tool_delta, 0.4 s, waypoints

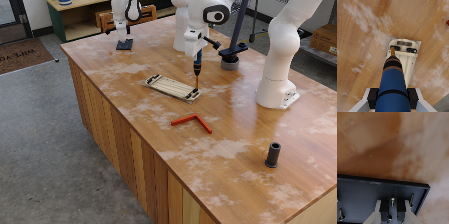R -312 901 1975, 2 100 0, -12 0 99, 10. L 124 705 1365, 2 100 -1, -46 0 -89, 37. Camera 917, -1 60 80, 100 2 0

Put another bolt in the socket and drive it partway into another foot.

R500500500 L499500498500500500463
